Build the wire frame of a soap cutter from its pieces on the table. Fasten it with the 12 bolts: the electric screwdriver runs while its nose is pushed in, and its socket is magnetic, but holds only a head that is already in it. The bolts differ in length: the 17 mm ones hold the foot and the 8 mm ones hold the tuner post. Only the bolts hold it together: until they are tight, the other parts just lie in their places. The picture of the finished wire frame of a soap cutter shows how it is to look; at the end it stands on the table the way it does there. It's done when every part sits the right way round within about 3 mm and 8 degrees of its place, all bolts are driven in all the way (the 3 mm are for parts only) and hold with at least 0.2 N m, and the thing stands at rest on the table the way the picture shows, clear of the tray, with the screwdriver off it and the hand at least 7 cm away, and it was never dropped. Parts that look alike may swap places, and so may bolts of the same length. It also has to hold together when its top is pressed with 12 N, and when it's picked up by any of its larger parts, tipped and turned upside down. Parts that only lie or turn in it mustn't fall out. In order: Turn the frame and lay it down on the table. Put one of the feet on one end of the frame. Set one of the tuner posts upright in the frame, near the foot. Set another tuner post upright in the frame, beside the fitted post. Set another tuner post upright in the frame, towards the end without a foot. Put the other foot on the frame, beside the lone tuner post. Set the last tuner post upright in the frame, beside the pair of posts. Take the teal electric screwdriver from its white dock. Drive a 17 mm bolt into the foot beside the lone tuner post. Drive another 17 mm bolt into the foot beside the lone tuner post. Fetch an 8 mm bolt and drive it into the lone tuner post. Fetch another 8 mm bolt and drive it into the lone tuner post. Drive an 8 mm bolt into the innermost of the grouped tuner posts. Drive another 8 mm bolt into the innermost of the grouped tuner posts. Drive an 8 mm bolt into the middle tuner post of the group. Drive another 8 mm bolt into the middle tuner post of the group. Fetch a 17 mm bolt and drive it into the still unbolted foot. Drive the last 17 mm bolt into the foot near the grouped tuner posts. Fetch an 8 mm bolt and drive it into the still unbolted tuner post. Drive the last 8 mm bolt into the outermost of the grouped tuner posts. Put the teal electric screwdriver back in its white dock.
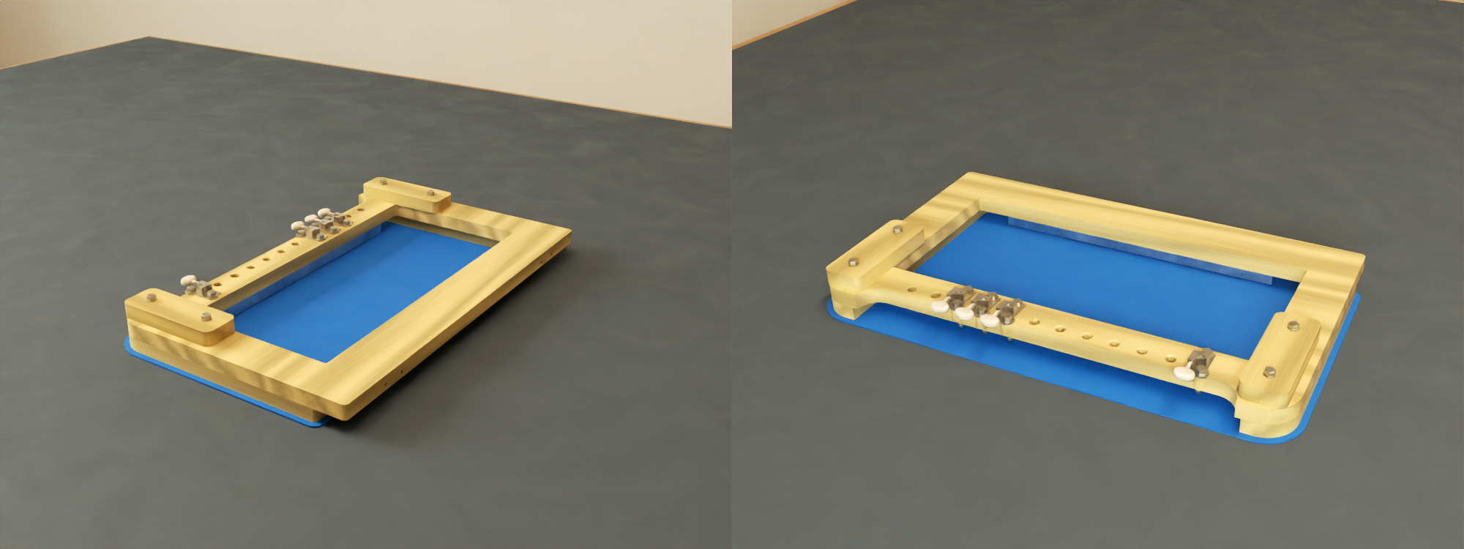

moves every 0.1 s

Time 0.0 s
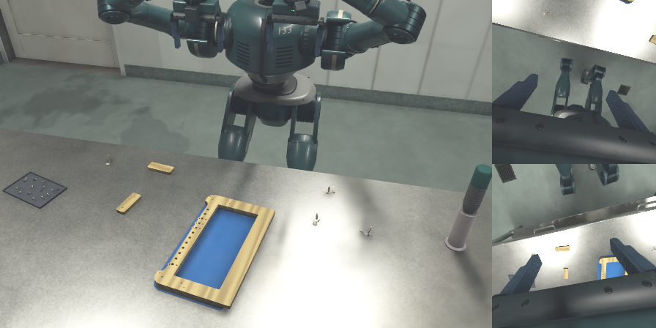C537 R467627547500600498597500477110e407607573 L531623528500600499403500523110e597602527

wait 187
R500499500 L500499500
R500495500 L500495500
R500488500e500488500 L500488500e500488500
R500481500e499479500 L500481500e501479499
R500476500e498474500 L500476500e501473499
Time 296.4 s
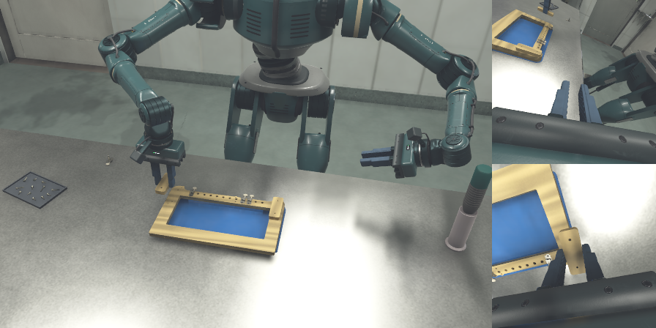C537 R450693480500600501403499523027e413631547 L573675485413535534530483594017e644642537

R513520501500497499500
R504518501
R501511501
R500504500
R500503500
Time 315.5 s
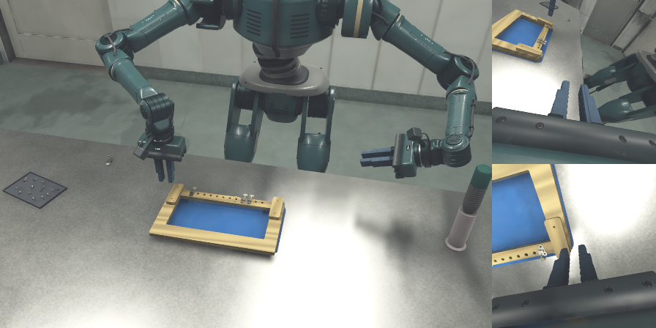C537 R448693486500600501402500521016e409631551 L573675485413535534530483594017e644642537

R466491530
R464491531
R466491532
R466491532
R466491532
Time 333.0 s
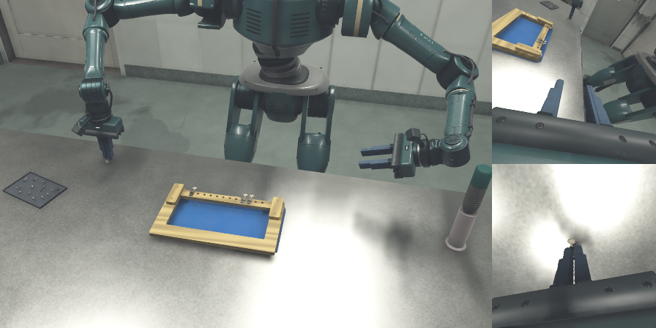C537 R398702525500600501403500523005e393617595 L572675485413535534528479594034e644641537

R505461498499499498500 L491498501510495498500
R517461495498496493500 L488497502514494497500
R532470492497492488500 L485496502517493497500
R542481489495490484500 L481496503520492496500
R545489487493489482500 L479496503523491496500
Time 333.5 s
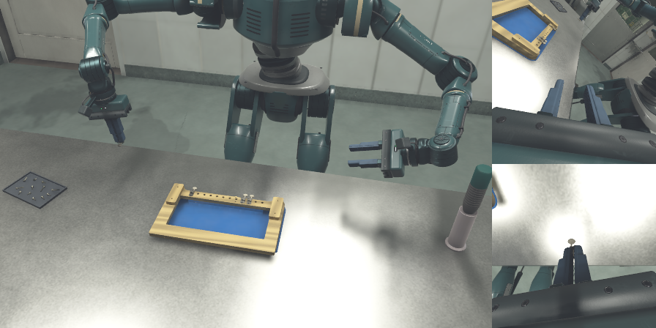C537 R413685522520598496403520511005e393613598 L564673486410529533515450585034e643642537

R546493486492489482500 L478495504525490496500
R547493487492490482500 L478495504526490495500
R547492487491490482500 L477494504527491495500e499500495
R547491487490490482500 L476495504528492496500
R546491487490490483500e500505491 L476495503528492496500
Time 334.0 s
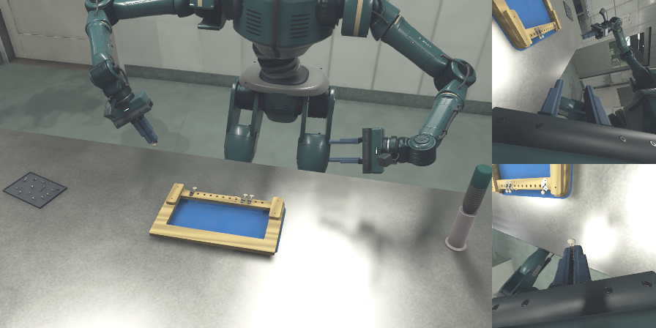C537 R438681515552585488415550486005e393617595 L552671488407521530497414551034e642644535

R546491488489491483500 L476494503527492496500
R546490487488492483500 L477495504527492496500
R545490488488492484500 L477495504528493496500
R545490487487492484500 L477495504529494496500
R545490487487493483500 L477495503528494496500
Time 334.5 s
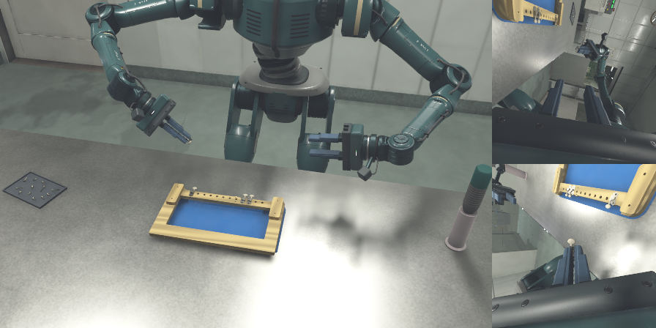C537 R463675509577561482437567461005e394622588 L539668490405513527486401500034e639646533

R545490487486494483500 L477495504528494497500e494502493
R544489487485495484500 L477494504529495497500
R543489488485496484500 L477495503528496497500e490510497
R542489489486496484500 L478495503526497497500e488515500
R543489489485497484500 L478496504524497498500e487516501
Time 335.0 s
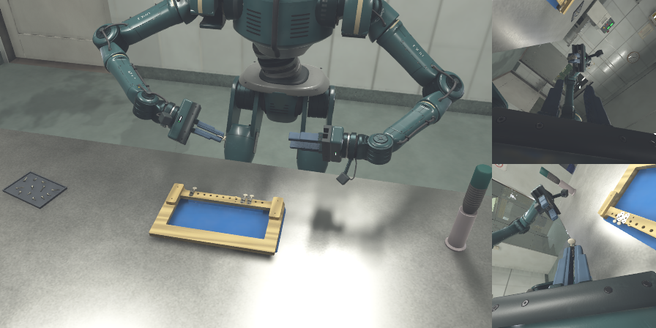C537 R484670503592533478461570440005e399636580 L528666492403506525483413454034e634650530

R544489488484498484500 L478496504522497498500
R539490489486499486500 L477497505517498498500
R533492491488499488500 L475497505511499499500
R524494494491499491500 L478499505506500500500
R515496496494500494500 L483500504
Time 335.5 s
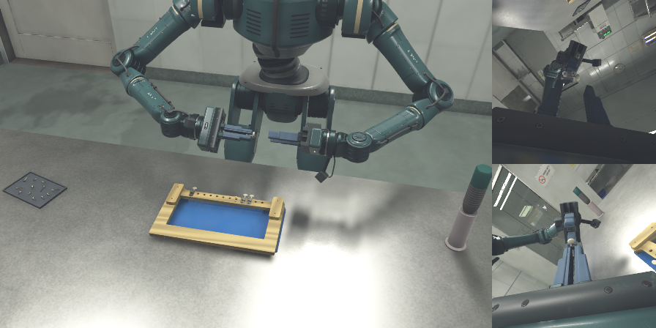C537 R504665499597504477479561423005e410653574 L515664495403501523483429431034e627655528

R507498498 L491500502
R503499500499500499500 L497500501
R501499500
hold
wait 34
L499500500501500500500
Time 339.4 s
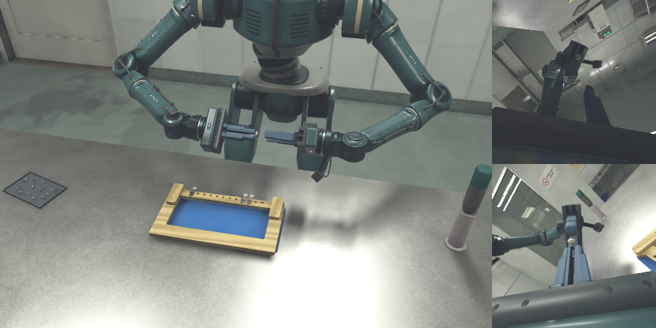C537 R505664498597501477481559422005e412655574 L513664495403501523483429432034e626656527

L497500501502500500500
L494500501503500499500
L491500501504500499500
L490500502504500499500
L491501502504501500500
